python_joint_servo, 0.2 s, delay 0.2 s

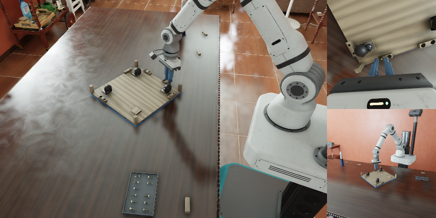R joints 13 40 104 5 35 -74, 583 -114 45, 3 4 -100, 84 -55 0, 16. Torso joints 455. Base. Camera 208 808 776, 29 -67 -68, -92 -40 0
arm.servo_j([0.234, 0.699, 1.821, 0.081, 0.612, -1.293])
arm.gripper.move(0.016)
torso.move(0.455)
base.move(0.000, 0.000, 0.000)

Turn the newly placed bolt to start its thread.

arm.servo_j([0.215, 0.702, 1.811, 0.008, 0.628, -1.178])
